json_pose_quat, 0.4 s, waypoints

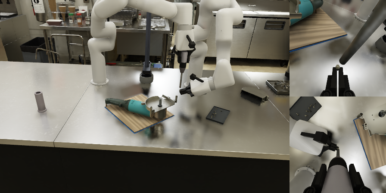R 299 210 280, 17 6 -98, 31 -95 0, 37. L 297 235 78, -15 -90 -42, -94 0 34, 2. Camera 1468 48 674, -88 -3 -48, -5 100 3
{"right": {"position": [0.299, 0.210, 0.280], "rotation": [0.016, -0.983, -0.157, -0.089], "gripper": 0.037}, "left": {"position": [0.297, 0.235, 0.078], "rotation": [0.472, 0.657, -0.526, 0.263], "gripper": 0.002}}

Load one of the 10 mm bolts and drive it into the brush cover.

{"right": {"position": [0.298, 0.210, 0.281], "gripper": 0.000}, "left": {"position": [0.297, 0.234, 0.089], "gripper": 0.000}}
